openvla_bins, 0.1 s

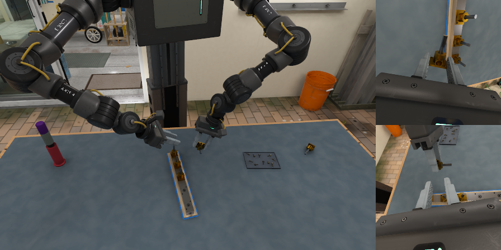R -49 55 870, 73 29 62, 37 60 -71, 26. L 50 85 951, -39 80 46, -92 -30 -26, 35. Camera 777, 1 -77 -64

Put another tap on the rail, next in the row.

128 128 128 128 128 128 60 125 127 125 115 146 142 0
